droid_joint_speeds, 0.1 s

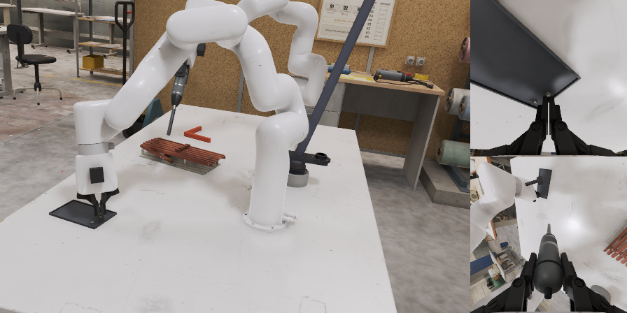R joints 57 -2 -13 111 40 50 19, 397 127 354, -6 65 -76, 7 -76 -65, 35. L joints 25 27 -43 125 10 43 -83, 480 503 39, -18 15 -97, -84 -54 8, 2. Camera -16 1429 593, 15 -93 -35, -97 -20 10

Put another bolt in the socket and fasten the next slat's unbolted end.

[0.00, 0.00, 0.00, 0.00, 0.00, 0.00, 0.00, 0.78, 0.05, -0.05, -0.03, 0.01, -0.04, 0.03, 0.04, 1.00]
